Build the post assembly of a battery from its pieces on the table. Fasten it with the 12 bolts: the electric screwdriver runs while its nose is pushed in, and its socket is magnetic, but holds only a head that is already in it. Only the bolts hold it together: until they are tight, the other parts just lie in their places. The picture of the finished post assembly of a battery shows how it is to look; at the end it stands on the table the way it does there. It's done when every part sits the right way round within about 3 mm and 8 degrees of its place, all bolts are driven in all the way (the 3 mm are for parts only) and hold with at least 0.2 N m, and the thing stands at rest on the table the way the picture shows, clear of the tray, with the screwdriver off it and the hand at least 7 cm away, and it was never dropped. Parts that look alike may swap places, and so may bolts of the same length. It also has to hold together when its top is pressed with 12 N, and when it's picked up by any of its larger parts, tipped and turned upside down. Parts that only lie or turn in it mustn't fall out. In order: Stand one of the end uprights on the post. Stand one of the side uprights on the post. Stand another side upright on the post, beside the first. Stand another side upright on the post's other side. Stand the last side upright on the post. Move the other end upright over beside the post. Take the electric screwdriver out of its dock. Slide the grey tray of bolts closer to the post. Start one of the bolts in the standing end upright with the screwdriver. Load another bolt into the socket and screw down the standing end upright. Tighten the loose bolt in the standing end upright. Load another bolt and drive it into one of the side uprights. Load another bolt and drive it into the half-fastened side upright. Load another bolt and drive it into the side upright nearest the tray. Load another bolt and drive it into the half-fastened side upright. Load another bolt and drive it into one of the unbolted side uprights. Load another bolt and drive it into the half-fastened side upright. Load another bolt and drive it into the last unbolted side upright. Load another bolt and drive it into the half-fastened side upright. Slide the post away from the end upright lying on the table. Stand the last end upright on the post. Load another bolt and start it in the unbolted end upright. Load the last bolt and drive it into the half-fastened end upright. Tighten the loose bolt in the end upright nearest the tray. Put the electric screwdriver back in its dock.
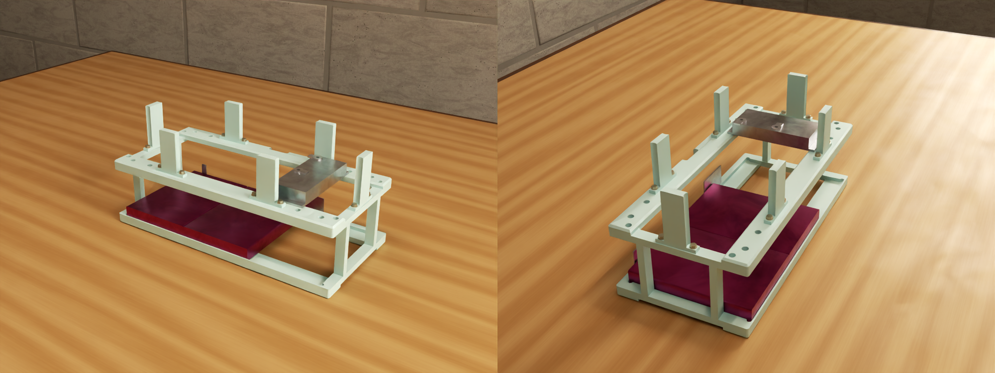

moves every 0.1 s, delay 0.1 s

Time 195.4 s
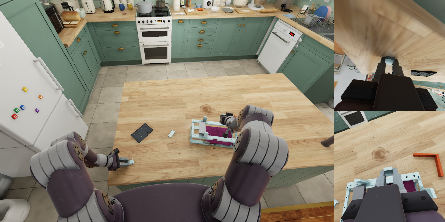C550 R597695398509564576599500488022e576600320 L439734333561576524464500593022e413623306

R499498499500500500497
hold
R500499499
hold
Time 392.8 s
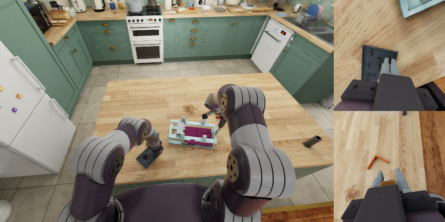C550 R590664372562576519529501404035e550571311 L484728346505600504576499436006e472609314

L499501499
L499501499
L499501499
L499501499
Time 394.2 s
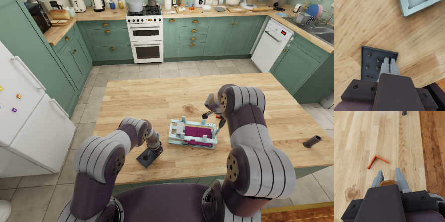C550 R590664372562576519529501404035e550571311 L484730346505600504576499435006e472610314

hold
L500500499501500500494
hold
hold
L499500499
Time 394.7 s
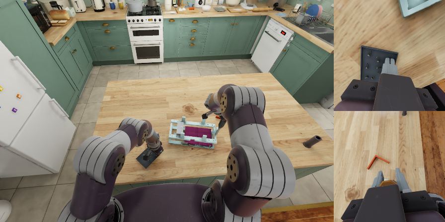C550 R590664372562576519529501404035e550571312 L484730347505600505576500435002e472610314

hold
hold
hold
hold
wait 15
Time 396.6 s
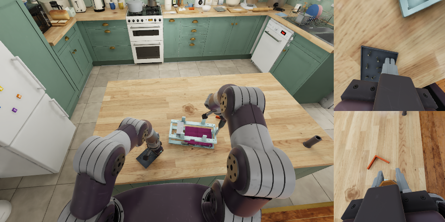C550 R590664372562576519529501404035e550571312 L484730347505600505576500435002e472610314

hold
hold
hold
hold
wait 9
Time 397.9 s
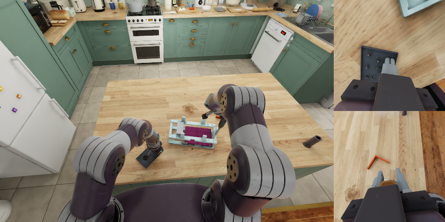C550 R590664372562576519529501404035e550571312 L484730347505600505576500435002e472610314

hold
hold
hold
hold
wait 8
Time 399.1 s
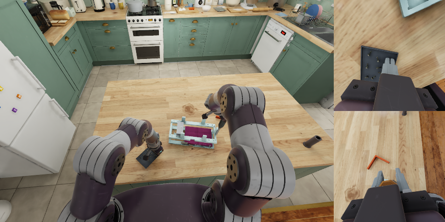C550 R590664372562576519529501404035e550571312 L484730347505600505576500435002e472610314

hold
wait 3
R499498500
R499499501
R499500501
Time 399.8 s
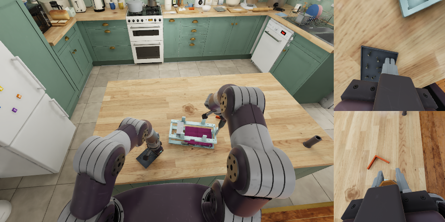C550 R590664372562576519529501404035e550571312 L484730347505600505576500435002e472610314

R499500501
R499500500
R499500499
R499500498
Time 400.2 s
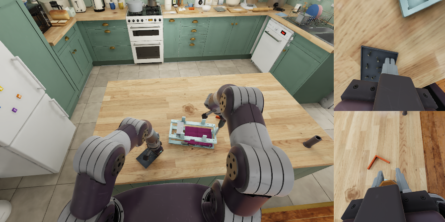C550 R590665373562576519529501404035e550572313 L484730347504600505576500435002e472610314

R498500498
hold
R499500499
hold
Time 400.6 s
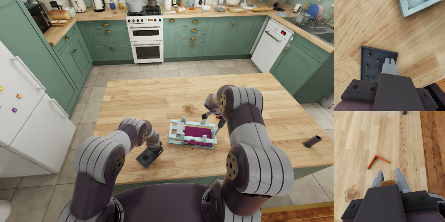C550 R590666373562576519529501404035e550573313 L484730347505600505576500435002e472610314

R499499499
R498499499
R498500498
R499500498
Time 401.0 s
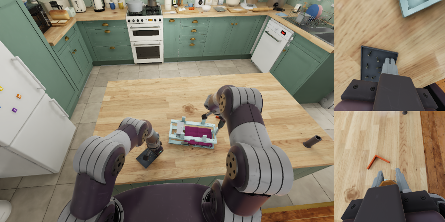C550 R590667373562576519529501404035e550573313 L484730347504600505576500435002e472610314

R499499499
R499499499
R499500499
hold
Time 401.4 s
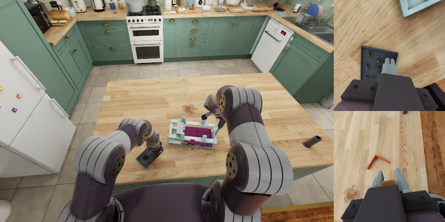C550 R590668373562576519529501404035e550573313 L484730347504600505576500435002e472610314

R498499499
R498499499
R499500498
R499498499500500500500 L499499499
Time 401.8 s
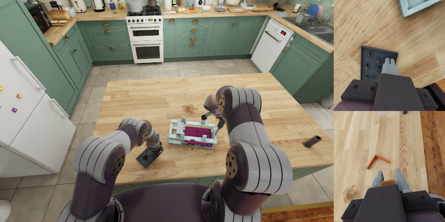C550 R590668373562576519529501404035e550574314 L484730347505600505576500435002e472610314

R499498499
hold
hold
hold
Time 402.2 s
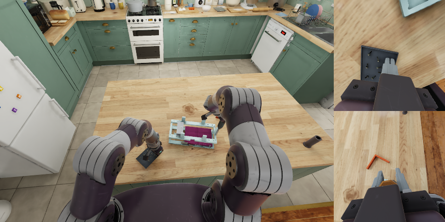C550 R590668373562576519529501404035e550574313 L484730346505600505576500435002e472610314

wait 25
R499500498
R499502498
R499504498
R499504499
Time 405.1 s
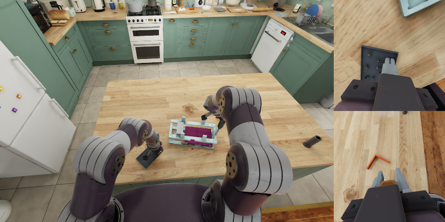C550 R590668373562576519529501404035e550574314 L484730347505600505576500435002e472610314

R499504499
hold
hold
R500503498
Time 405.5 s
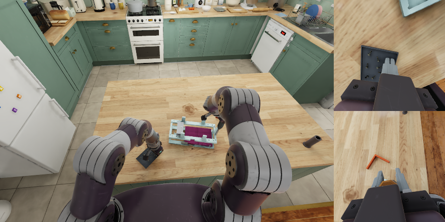C550 R590669373562576519529501404035e550575314 L484730347505600505576500435002e472610315

hold
hold
hold
hold
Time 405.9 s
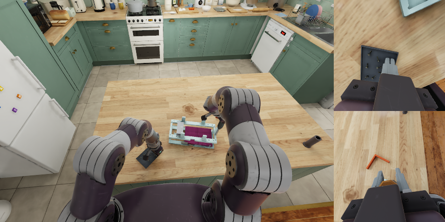C550 R590669373562576519529501404035e550575314 L484730347505600505576500435002e472610315

R499503499
hold
hold
R500503498
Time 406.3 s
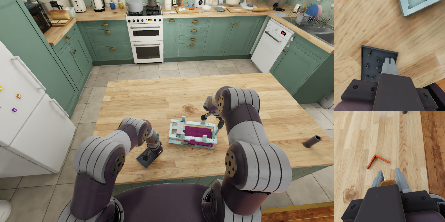C550 R590669373562576519529500404035e550575315 L484730347505600505576500435002e472610315

hold
hold
hold
R499503498
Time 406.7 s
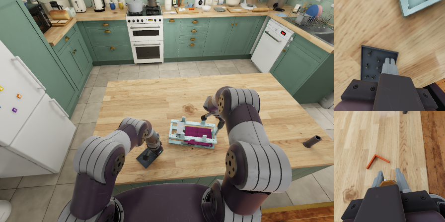C550 R590669373562576519529501404035e550575315 L484730347505600505576500435002e472610315

hold
hold
R500503499
hold
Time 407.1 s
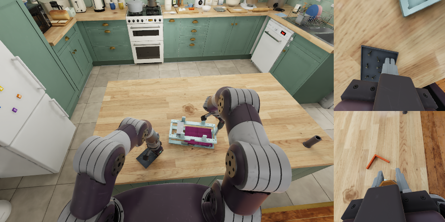C550 R590669373562576519529501404035e550575315 L484730347505600505576500435002e472610315

hold
R499503498
hold
hold
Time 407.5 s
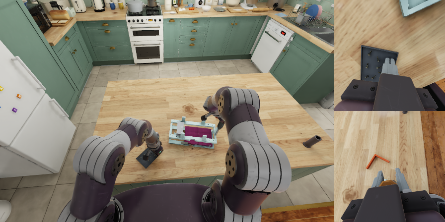C550 R590670373562576519529501404035e550575315 L484730347505600505576500435002e472610315

R500503498
hold
hold
R499503499
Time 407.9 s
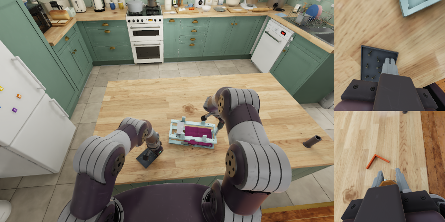C550 R590670373562576519529501404035e550575315 L484730347505600505576500435002e472610315

hold
R500503498
R500503498
hold
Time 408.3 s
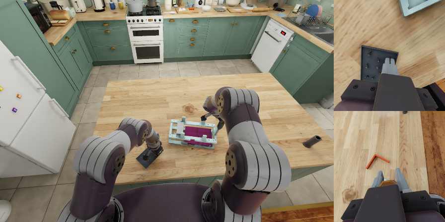C550 R590670373562576519529501404035e550575315 L484730347505600505576500435002e472610315

hold
hold
hold
hold
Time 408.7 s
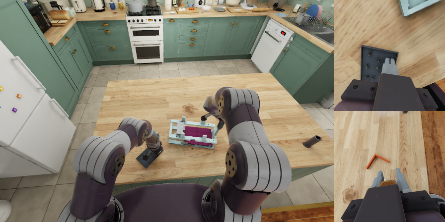C550 R590670373562576519529501404035e550575315 L484730347505600505576500435002e472610315

hold
Re500515489
hold
L500499499
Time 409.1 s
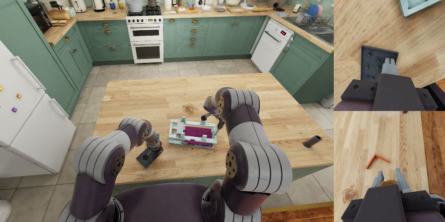C550 R590669373562576519528500404035e550576313 L484729347505600505576500435002e472609314

hold
R500504499
hold
hold
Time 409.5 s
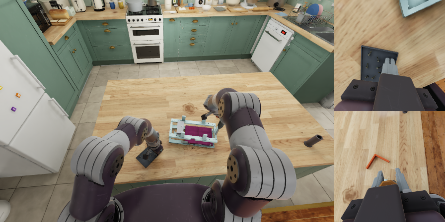C550 R590667373562576519529501404035e550576312 L485727347505600505576500435002e472608314

hold
hold
hold
hold
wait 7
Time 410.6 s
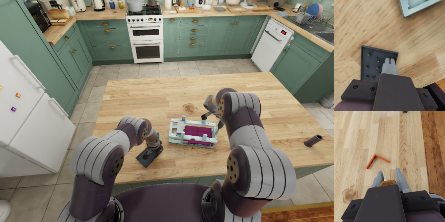C550 R590667373562576519529501404035e550576312 L485727347505600505576500435002e472608314

hold
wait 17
R500501498
R500495498
R499487496
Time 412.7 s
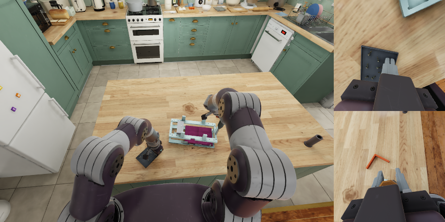C550 R590667373562576519529501404035e550576312 L485727347505600505576500435002e472608314

R498475489
R496463486500501502500
R493464489501504506500
R492469497501506509500
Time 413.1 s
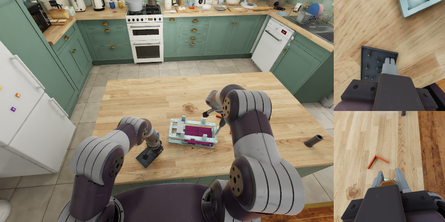C550 R589656369560578519528502404035e549569305 L484727347505600505576500435002e472608314

R491472504501506510500
R492472509502504510500
R492471515504503509500
R494475522504502507500
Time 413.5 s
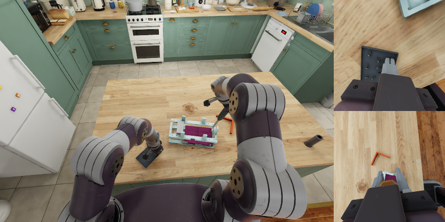C550 R585645371549585517520508402035e550561302 L484727347505600505576500435002e472608314

R501491529502500502500
R508508531500497496500
R511518522498496492500
R510520512497496491500
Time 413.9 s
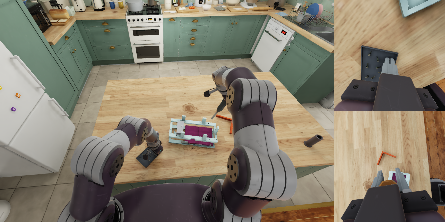C550 R587644384549585518521508403035e551564309 L484727347505600505576500435002e472608314

R509518506497495490500
R507517502497495490500
R503522494498496493500
R500525490499498496500
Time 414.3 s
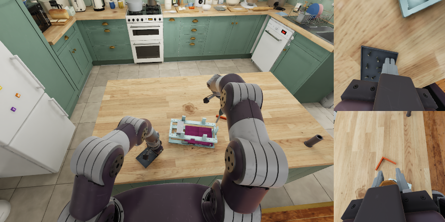C550 R591653386560578517527500404035e551572316 L484727346505600505576500435002e472608314

R499520490
R498512493
R498504496500499500500
hold
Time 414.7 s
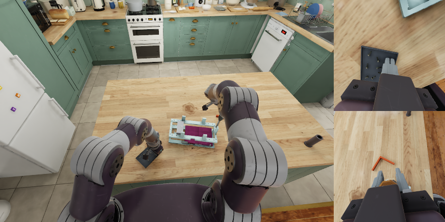C550 R591661383561577517528499404035e551576317 L484727346505600505576500435002e472608314

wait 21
R499498499
hold
hold
R499498498
hold
hold
hold
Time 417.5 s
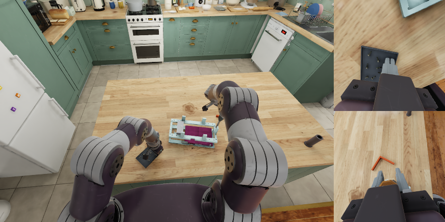C550 R591662383561577518529499404035e551576317 L484727346505600505576500435002e472608314

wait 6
R498499498
R498500496
R498501496
R498501496
R498502497
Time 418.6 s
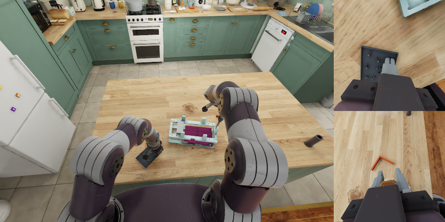C550 R591663382561577518529499404035e551576316 L484727347505600505576500435002e472608314

R498502498
R499501499
R499501498
R499500498
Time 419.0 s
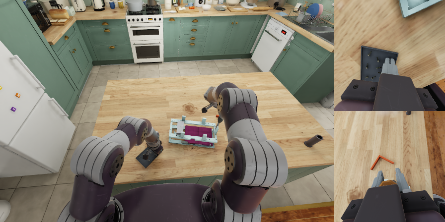C550 R591664382561577518529499404035e551577317 L484727346505600505576500435002e472608314

R499500498
hold
R498499499
R498499499
